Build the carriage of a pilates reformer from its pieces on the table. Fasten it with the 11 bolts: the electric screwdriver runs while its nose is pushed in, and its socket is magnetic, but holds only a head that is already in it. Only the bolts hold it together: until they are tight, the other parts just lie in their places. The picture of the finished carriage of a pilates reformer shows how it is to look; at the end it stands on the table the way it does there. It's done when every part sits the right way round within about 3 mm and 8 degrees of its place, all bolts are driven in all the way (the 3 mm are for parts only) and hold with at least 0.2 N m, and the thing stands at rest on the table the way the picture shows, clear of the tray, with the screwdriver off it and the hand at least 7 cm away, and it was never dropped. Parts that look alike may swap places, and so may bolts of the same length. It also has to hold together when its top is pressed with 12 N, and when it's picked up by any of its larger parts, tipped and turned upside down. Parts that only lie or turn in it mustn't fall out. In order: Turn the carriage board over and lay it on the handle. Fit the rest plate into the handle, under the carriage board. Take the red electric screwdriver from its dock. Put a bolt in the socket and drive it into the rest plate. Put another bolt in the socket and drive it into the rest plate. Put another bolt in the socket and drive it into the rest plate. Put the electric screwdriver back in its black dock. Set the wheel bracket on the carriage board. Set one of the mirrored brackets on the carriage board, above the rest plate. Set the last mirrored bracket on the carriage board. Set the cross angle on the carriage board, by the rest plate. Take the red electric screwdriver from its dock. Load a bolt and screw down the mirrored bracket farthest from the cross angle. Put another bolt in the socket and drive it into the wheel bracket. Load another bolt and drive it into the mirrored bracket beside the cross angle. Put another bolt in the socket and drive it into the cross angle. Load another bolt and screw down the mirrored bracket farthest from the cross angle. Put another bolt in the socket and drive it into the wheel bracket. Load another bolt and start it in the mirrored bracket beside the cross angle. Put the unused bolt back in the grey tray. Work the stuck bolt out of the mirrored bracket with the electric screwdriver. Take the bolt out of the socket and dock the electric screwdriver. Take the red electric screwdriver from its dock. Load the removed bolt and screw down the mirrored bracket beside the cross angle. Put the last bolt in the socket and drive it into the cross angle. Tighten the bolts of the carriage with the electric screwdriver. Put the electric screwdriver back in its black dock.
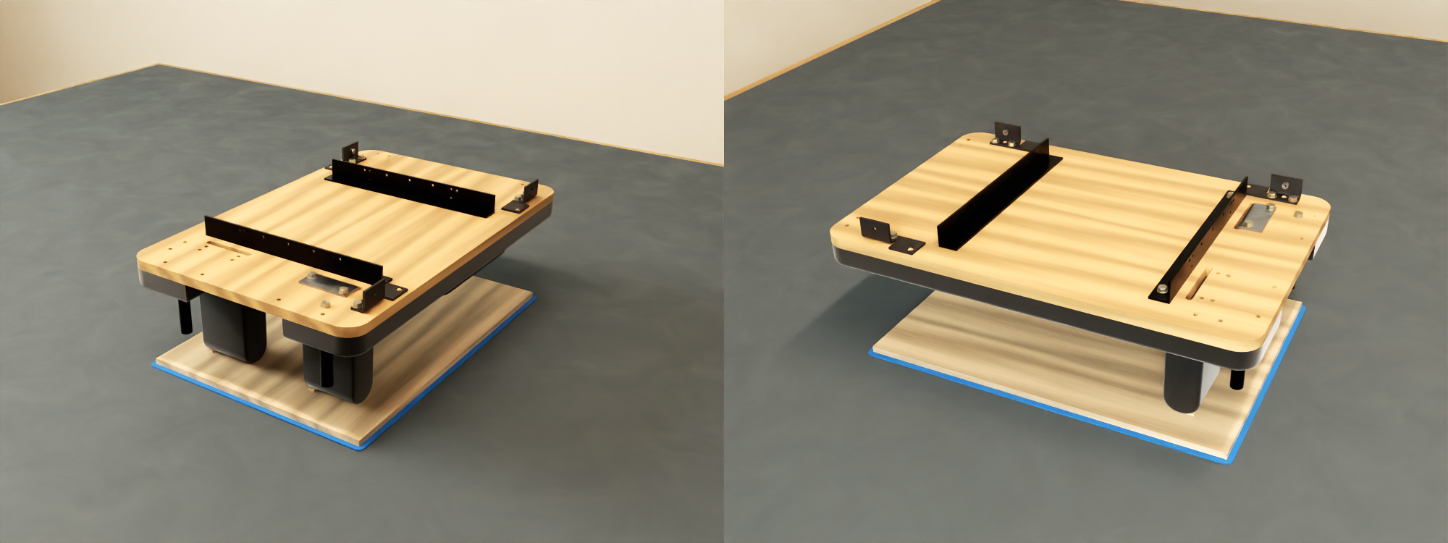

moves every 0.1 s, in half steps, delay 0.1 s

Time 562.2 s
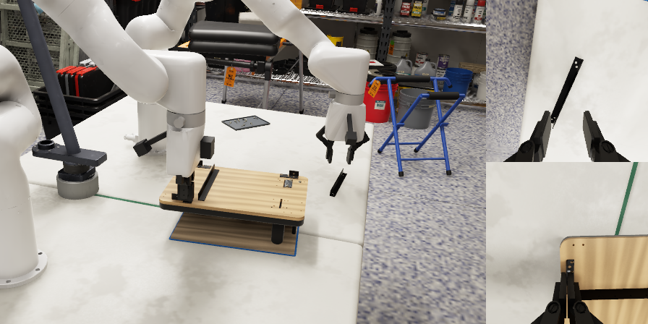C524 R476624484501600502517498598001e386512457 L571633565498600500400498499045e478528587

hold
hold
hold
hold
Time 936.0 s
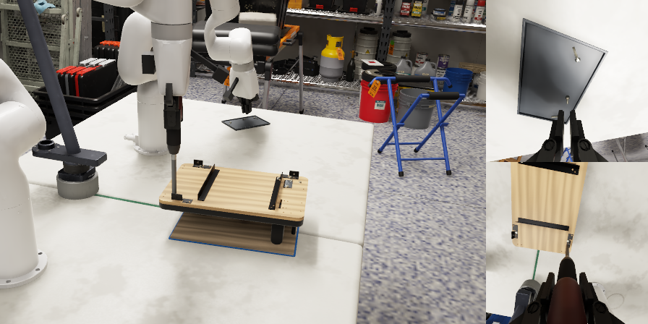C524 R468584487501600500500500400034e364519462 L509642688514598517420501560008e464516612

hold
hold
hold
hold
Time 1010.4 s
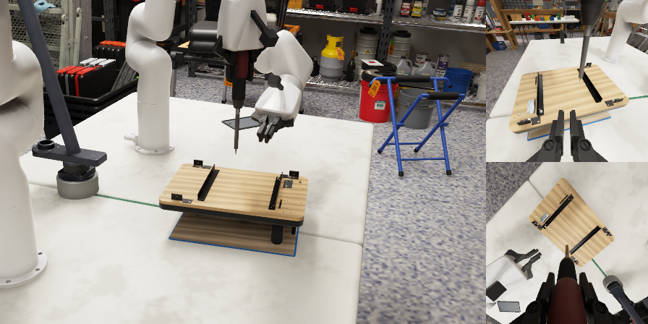C524 R497568517500600499426500433034e407513459 L519609541471550419406499533008e452513610

R430514538500424500500 L534522602537456491500e411492447
R430516538500426500500 L535520600538456494500
R436522535497432501500 L540520603540454498500
R448526526497444501500 L540522603541456500500e460506470
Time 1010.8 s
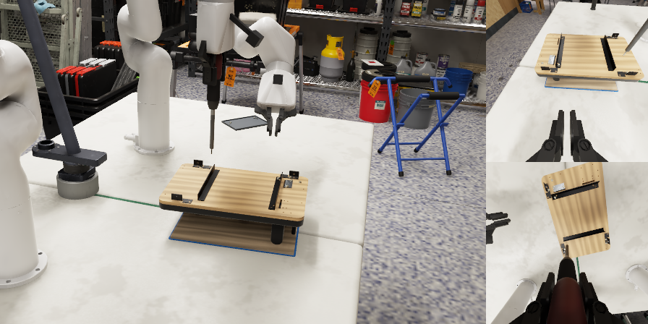C524 R480573525501600499478499402034e397512460 L527614566501574433400499497008e437512599

R465528517499460502500 L537520604541456505500
R478526510502476501500 L536518606540454507500
R491520504500488500500 L536516603541454509500e502502488
R499516502 L533516604539456513500
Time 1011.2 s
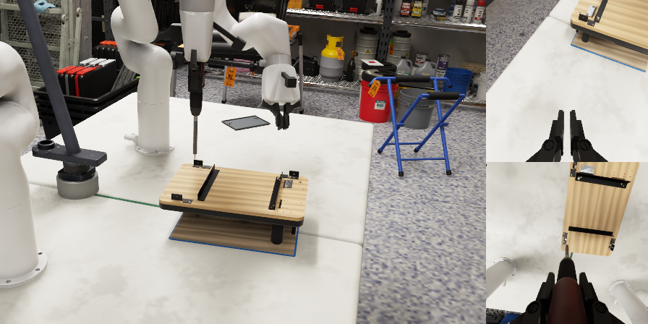C524 R475578528500600499499499400034e394512460 L534618585514589456405499468008e434513595

R501508503 L533514599535454515500
L527518594531450518500
L518518589527444518500
L509516581521438516500e529498519
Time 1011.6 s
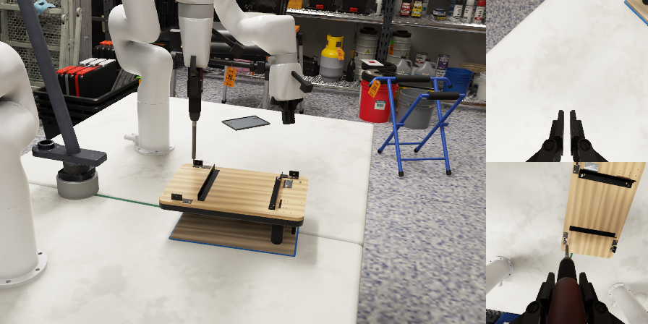C524 R475580528500600498500498400034e394512460 L539621607512598483423499437008e441513597

R501498498 L501512572513432514500
L490512566507426511500
L483510557507424508500
L482510559504422509500
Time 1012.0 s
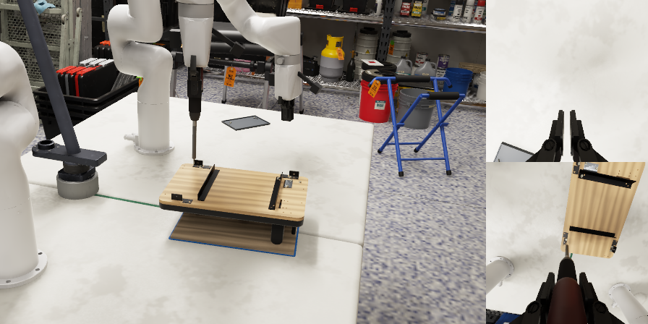C524 R475580528500600498499498400034e394512460 L537624623507600497470499405008e445513598

L485510558502422508500e515500511
L485510558500420509500
L488510553500422509500
L487510559500420509500
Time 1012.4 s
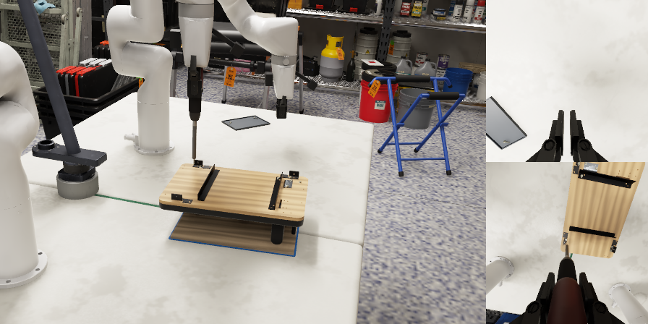C524 R475580528500600498499498400034e394512460 L534626633502600499520499402008e449513602

L485508558498422508500e512498551
L485508558496424507500
L485510558494422506500
L487510555493424505500
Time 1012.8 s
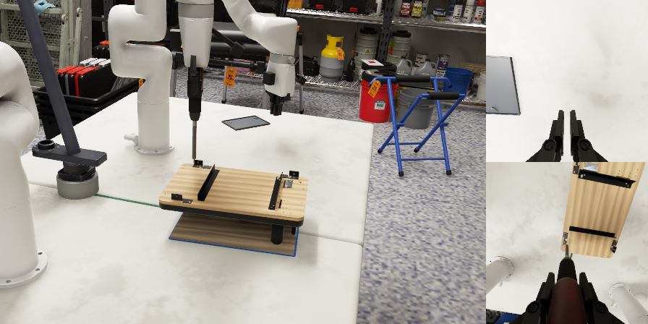C524 R475580528500600498499498400034e394512460 L531628646497600497571500429008e450512614

L483510557493422505500
L483510557493422505500
L484510556492422502500e495506541
L487510559491422500500
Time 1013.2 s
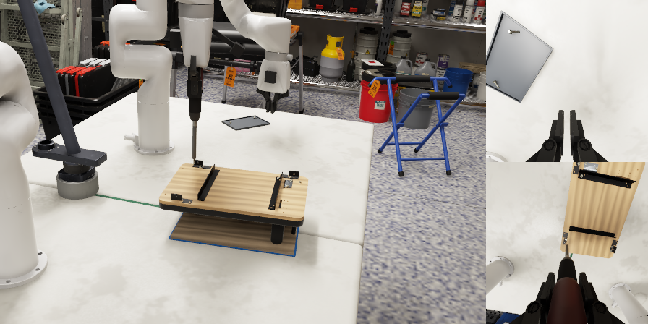C524 R475580528500600498499498400034e394512460 L528630658498599489598500479008e448514627

L489508560491420500500
L488508562491420500500
L491508557492424498500
L488510562493422496500e496504516
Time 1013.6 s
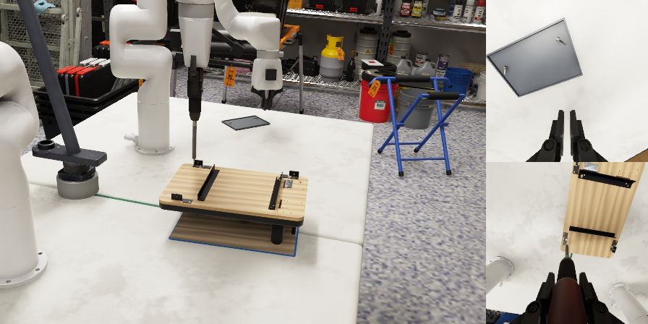C524 R475580528500600498499498400034e394512460 L525632670507598484593500536008e446515634

L487510559494424494500
L488510558494424494500
L485514554495430493500
L489520544497440494500
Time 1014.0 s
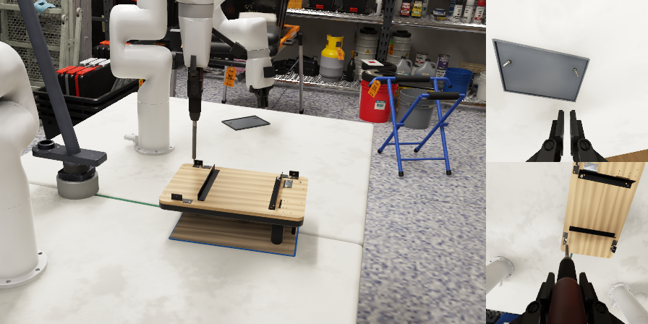C524 R475580528500600498499498400034e394512460 L522634683519597486559500580008e445516637

L491526532498456496500
L495528520499472497500
L499528511501484498500
L500522504
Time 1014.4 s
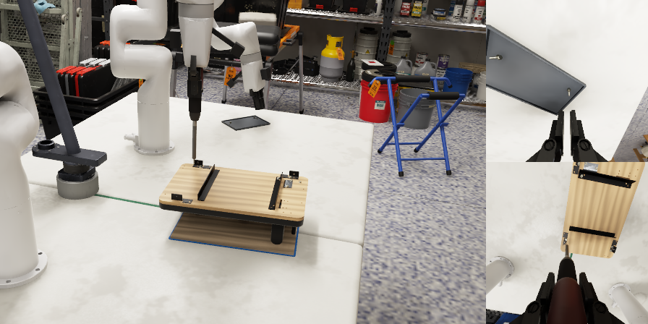C524 R475580528500600498499498400034e394512460 L521640690525596491533500594008e444518642

L499514502
L499506502
hold
hold
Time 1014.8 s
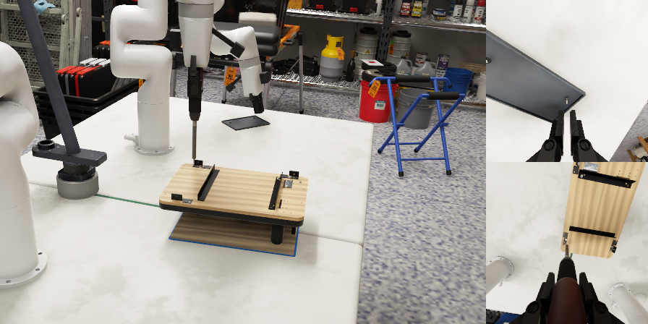C524 R475580528500600498499498400034e394512460 L520642690525596492533500595008e444519643

hold
hold
hold
hold
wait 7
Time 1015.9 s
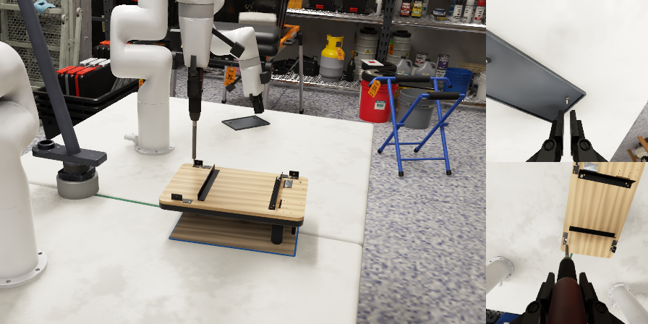C524 R475580528500600498499498400034e394512460 L520642690525596492533500594008e444519643

hold
hold
hold
hold
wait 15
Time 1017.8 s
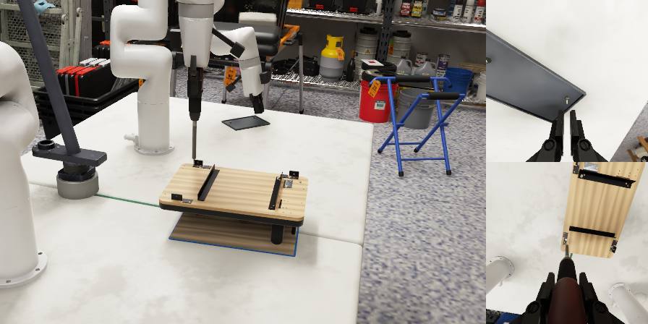C524 R475580528500600498499498400034e394512460 L520642690525596492533500594008e444519643

hold
hold
hold
hold
hold
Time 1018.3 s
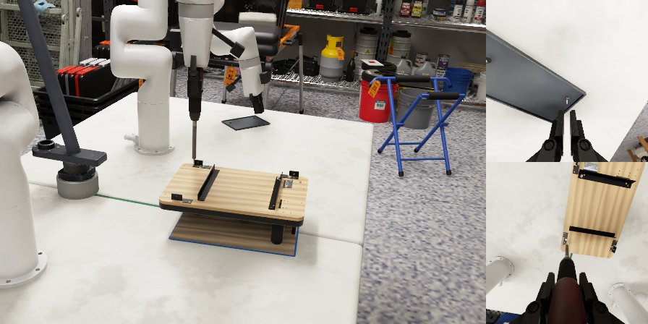C524 R475580528500600498499498400034e394512460 L520642690525596492533500594008e444519643

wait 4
R501500503
R501502505
R501502507
R501500507
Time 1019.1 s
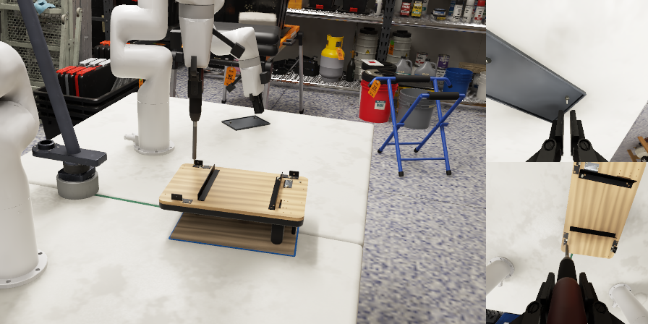C524 R475580529500600498499498400034e395512460 L520642690525596492533500594008e444519643

R501500505
hold
hold
hold
hold
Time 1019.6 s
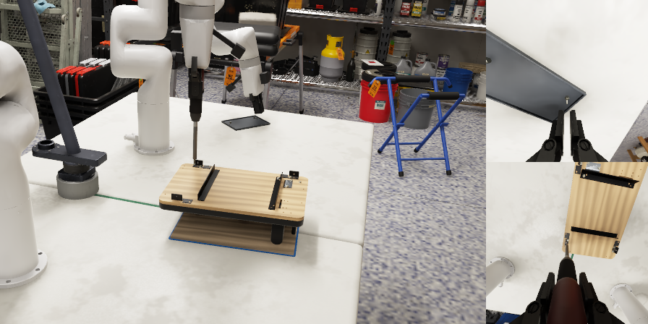C524 R476581529500600498499498400034e396512460 L520642690525596492533500594008e444519643

hold
hold
hold
hold
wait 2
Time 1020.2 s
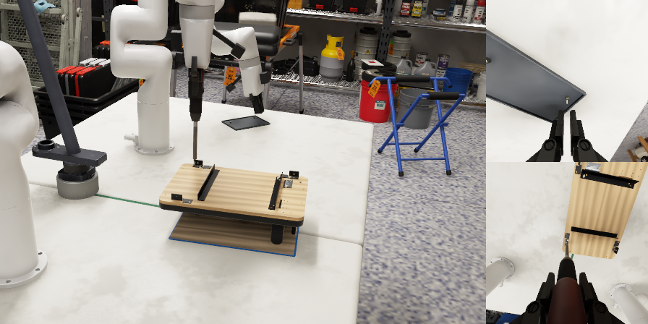C524 R476581529500600498499498400034e396512460 L520642690525596492533500594008e444519643

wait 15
R500500500
hold
R498502499
R498504499
R500508500
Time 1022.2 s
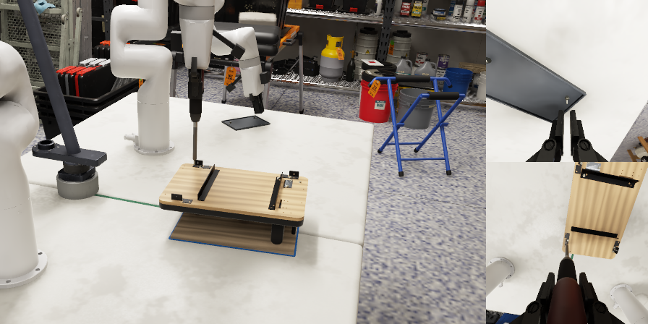C524 R475581529500600498499498400034e395512460 L520642690525596492533500594008e444519643

R500508500
R500510500
R499508502
R499506502
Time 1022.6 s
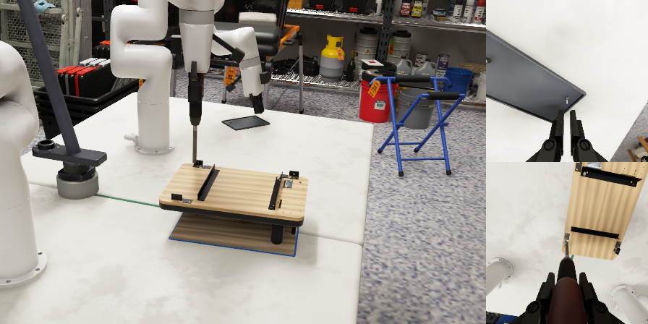C524 R475584529500600498499498400034e396512460 L520642690525596492533500594008e444519643

R499506502
hold
R500498500
hold
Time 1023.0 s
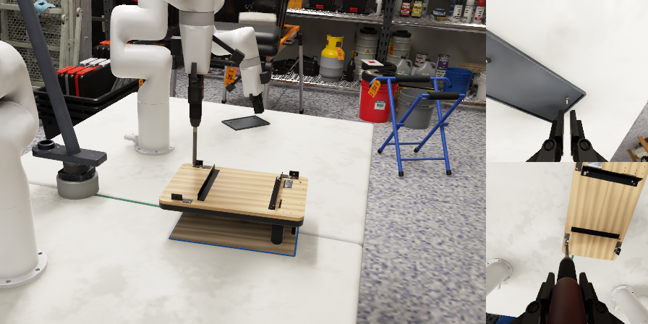C524 R475584529500600498499498400034e396512460 L520642690525596492533500594008e444519643

hold
hold
hold
hold
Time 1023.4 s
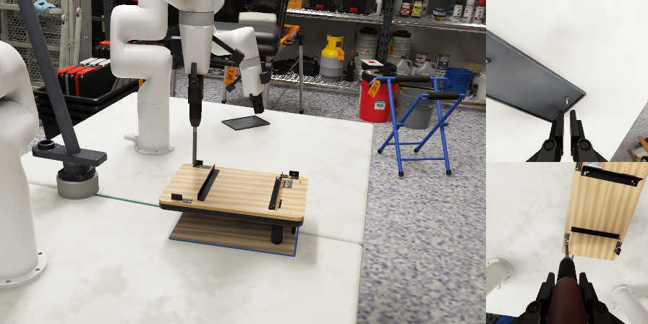C524 R475584529500600498499498400034e396512460 L520642690525596492533500594008e444519643

hold
hold
hold
hold
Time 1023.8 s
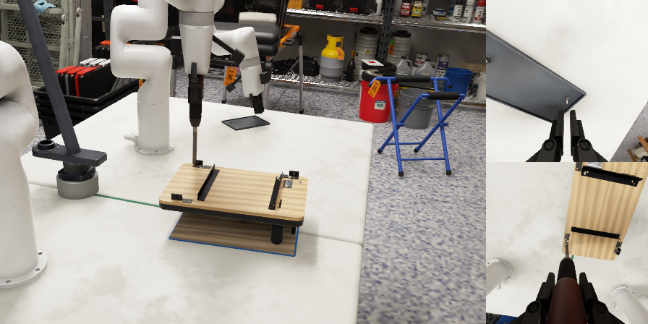C524 R475584529500600498499498400034e396512460 L520642690525596492533500594008e444519643

hold
hold
hold
hold
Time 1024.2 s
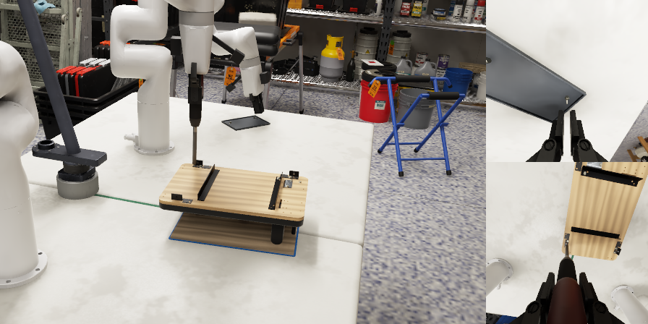C524 R475584529500600498499498400034e396512460 L520642690525596492533500594008e444519643

hold
hold
hold
hold
